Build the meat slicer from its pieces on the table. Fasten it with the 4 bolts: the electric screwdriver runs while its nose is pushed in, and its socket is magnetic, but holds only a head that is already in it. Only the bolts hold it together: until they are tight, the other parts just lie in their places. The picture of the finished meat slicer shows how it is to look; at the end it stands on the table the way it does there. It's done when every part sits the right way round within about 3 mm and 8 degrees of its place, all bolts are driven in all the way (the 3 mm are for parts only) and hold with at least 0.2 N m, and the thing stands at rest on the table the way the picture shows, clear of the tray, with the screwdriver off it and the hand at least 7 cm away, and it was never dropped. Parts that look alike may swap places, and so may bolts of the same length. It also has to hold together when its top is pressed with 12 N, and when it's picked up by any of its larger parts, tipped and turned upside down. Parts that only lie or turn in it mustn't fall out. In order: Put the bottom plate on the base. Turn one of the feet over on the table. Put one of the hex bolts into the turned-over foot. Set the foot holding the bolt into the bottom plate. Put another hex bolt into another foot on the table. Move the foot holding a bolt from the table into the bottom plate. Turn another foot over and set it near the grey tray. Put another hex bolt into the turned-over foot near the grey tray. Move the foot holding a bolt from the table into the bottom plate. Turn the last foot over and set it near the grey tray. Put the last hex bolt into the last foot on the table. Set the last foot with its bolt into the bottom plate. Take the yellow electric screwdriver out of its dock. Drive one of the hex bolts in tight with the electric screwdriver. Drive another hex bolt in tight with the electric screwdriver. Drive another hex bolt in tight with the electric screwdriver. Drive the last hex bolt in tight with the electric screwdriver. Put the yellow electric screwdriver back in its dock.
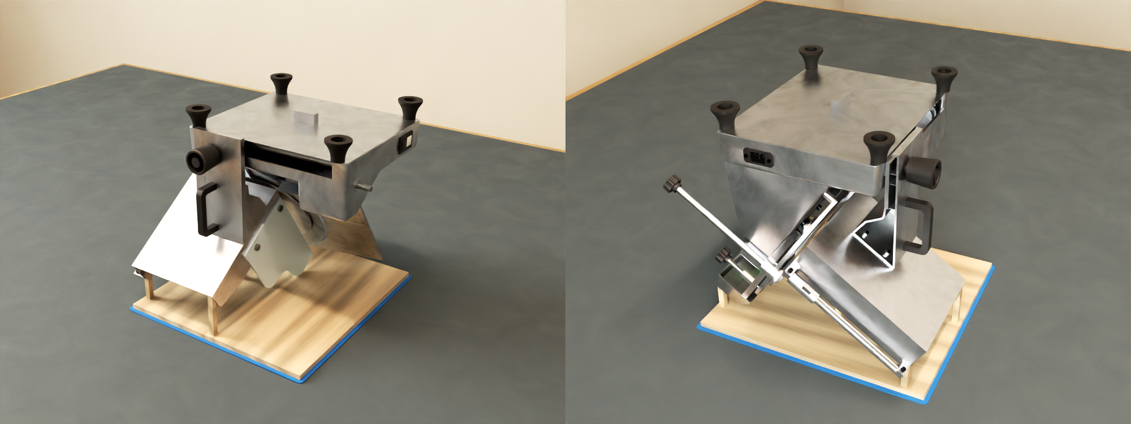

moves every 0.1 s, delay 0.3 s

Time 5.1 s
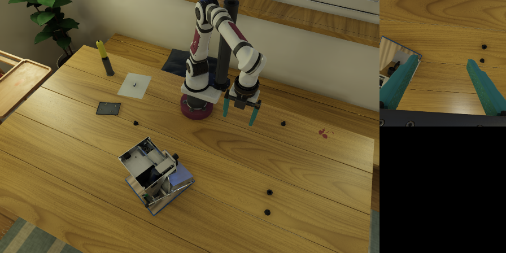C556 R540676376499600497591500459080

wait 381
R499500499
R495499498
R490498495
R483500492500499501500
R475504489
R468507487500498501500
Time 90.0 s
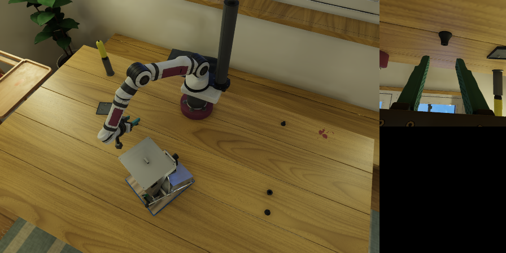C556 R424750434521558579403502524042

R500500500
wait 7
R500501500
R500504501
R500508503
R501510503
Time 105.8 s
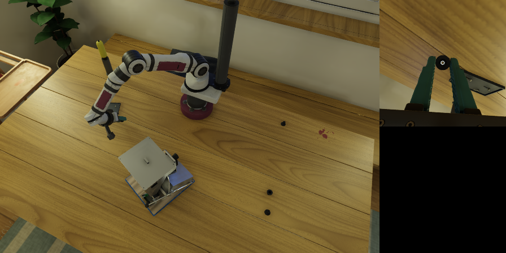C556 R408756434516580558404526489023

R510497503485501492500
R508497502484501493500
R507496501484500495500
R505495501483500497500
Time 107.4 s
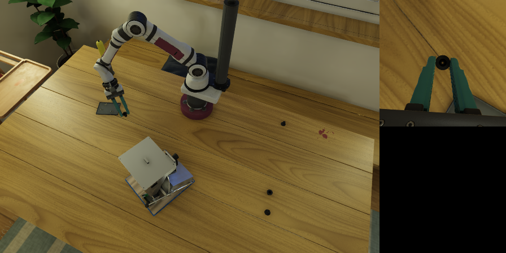C556 R412752438523591466408509462023

R499512502500501501500
R500507500
R500504500
R500502500
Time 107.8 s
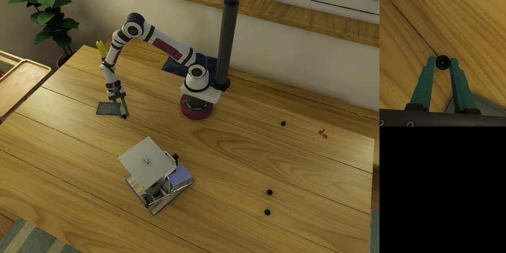C556 R410758440517590461407502464023

R500501500
hold
hold
hold
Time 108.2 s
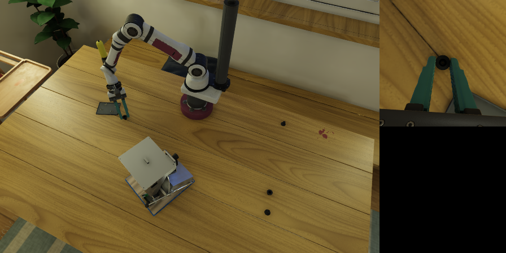C556 R410760440516591461406501465023

hold
R500500500500500500515
R500500500500500500513
hold
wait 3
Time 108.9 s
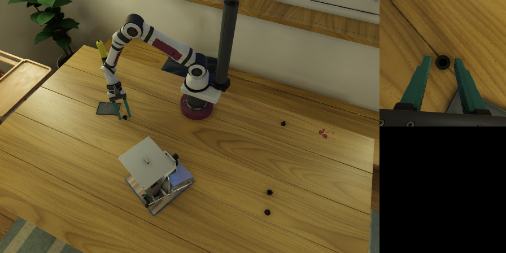C556 R410760440516591461406501465038

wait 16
R500498500
R500494500
R500490500
R500487500
R498486501501501500500
R495487503503504498500
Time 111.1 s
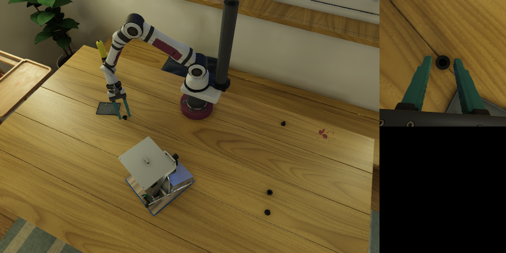C556 R410759440516591461406501465036

R492490506505507497500
R489494508507510496477
R487497510508512496500
R486500511508513497500
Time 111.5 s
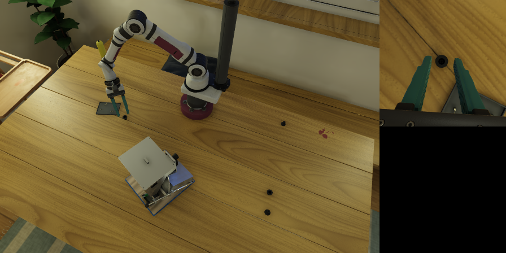C556 R409754440515591462406501466036

R486501511509514497500
R485502511509514497500
R484502511509514498500
R484502511509514499500
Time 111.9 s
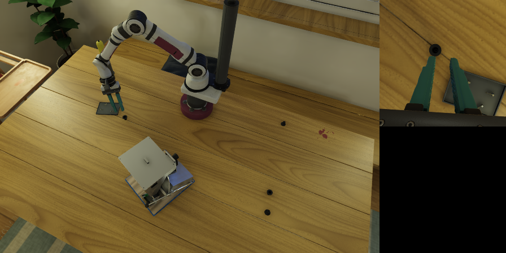C556 R404752445515594469402510482023

R484502511509514500500
R483502511508514500500
R483502511508515501500
R483502511508515502500
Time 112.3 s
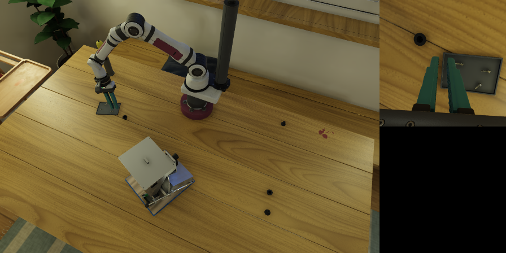C556 R398753451514597479401516505013

R483502510508515502500
R483503510508515502500
R484504509507514502500
R485505508506512503500
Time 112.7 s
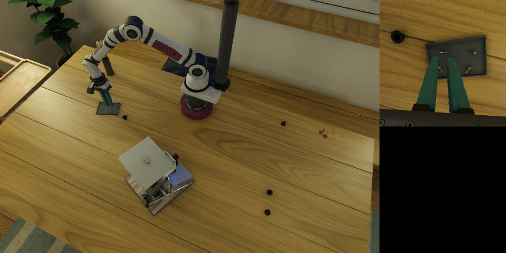C556 R391754456511599489405513529013

R487505507505510503500
R489506506504509503500
R493507504503506502500
R496509502501504501500
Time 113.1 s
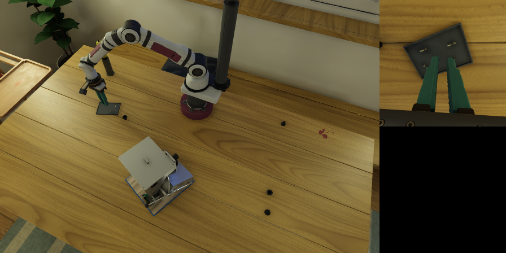C556 R383755462506600499415506552013

R498506501
hold
hold
R500500500
